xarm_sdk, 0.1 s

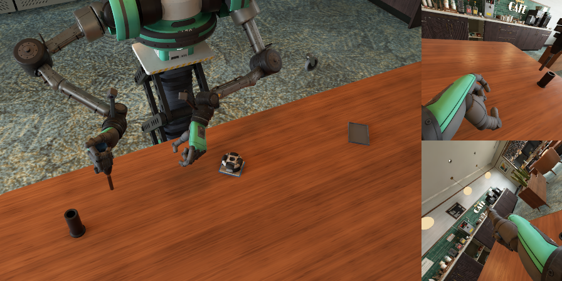R 549 -389 1063, 98 19 5, 19 -98 8, 0, tips 65 95 80, 22 42 75, 5 41 74, -11 38 72, -29 49 76. L 438 -182 871, -5 -71 -71, -100 6 1, 25, tips 17 -19 106, 17 -75 108, 7 -44 74, -10 -40 66, -22 -39 60. Base. Camera 1259 -472 1810, -64 32 -70, 44 90 2
right.set_servo_cartesian([549.2, -389.1, 1063.5, 57.8, -84.2, 133.0])
right.set_gripper_position(0)
right.move_thumb(65.0, 95.2, 79.7)
right.move_index(21.6, 41.8, 75.0)
right.move_middle(5.2, 40.6, 74.0)
right.move_ring(-11.2, 37.8, 71.6)
right.move_little(-29.1, 49.3, 75.8)
left.set_servo_cartesian([437.9, -182.5, 870.7, 179.4, -45.1, -93.2])
left.set_gripper_position(218)
left.move_thumb(16.7, -19.4, 106.1)
left.move_index(16.7, -74.5, 107.7)
left.move_middle(6.6, -43.5, 74.2)
left.move_ring(-9.7, -39.8, 66.0)
left.move_little(-21.6, -39.0, 59.8)
base.move(0.0, 0.0, 0.0)

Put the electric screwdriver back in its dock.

right.set_servo_cartesian([551.2, -435.5, 1063.3, 61.6, -84.6, 118.8])
right.move_thumb(64.0, 95.7, 79.6)
right.move_index(21.7, 42.4, 72.0)
right.move_middle(5.2, 42.3, 69.4)
right.move_ring(-11.3, 39.2, 67.9)
right.move_little(-29.1, 48.9, 75.1)
left.set_servo_cartesian([437.8, -182.4, 870.7, 179.4, -45.1, -93.2])
left.set_gripper_position(219)
left.move_thumb(16.6, -19.3, 106.1)
left.move_index(16.7, -74.8, 106.9)
left.move_middle(6.6, -43.7, 73.5)
left.move_ring(-9.8, -40.5, 65.2)
left.move_little(-21.5, -39.0, 59.3)
